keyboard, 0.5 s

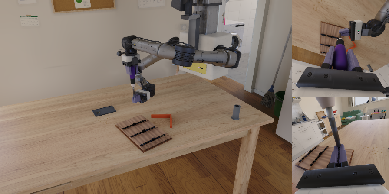R -97 628 1279, -56 0 -83, -83 1 56, 2. L -101 440 1275, -1 100 1, 79 0 61, 34. Base. Camera 763, -2 43 90, 100 4 0

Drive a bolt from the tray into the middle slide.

R> z11 L> r1 w1 x33
